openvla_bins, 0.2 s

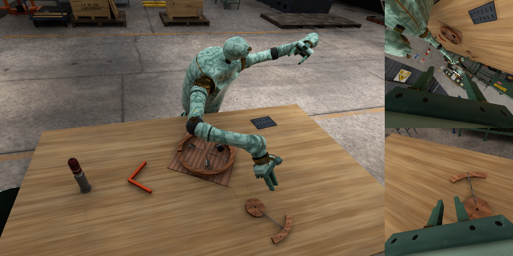R 353 251 910, 44 88 17, -64 44 -63, 27. L 631 -429 1283, -67 66 -32, 73 68 -12, 70. Base. Camera 1631, 6 -74 -66

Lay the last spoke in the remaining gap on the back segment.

118 153 101 125 140 122 62 128 128 128 128 128 128 162 128 128 128
